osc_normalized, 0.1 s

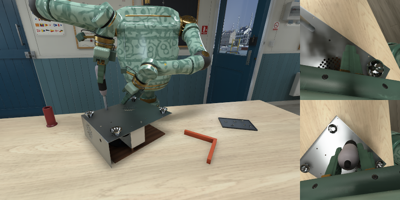R 411 -235 254, -14 -23 -96, -99 1 15, 31. L 335 -158 121, -33 -56 -76, -85 53 -2, 0. Base. Camera 981 -120 364, -93 13 -35, 14 99 -1

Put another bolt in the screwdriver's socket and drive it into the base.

[0.001, -0.005, -0.001, 0.018, 0.007, 0.007, 0.62, 0.000, 0.000, 0.000, 0.000, 0.000, 0.000, 1.00, 0.000, 0.000, 0.000]
